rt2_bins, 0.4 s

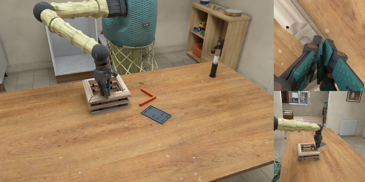R 695 -525 128, 5 3 -100, 48 -88 0, 5. Base. Camera 1705 -862 816, -74 39 -54, 46 89 1

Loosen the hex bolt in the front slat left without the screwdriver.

0 124 133 128 129 128 213 255 128 128 128
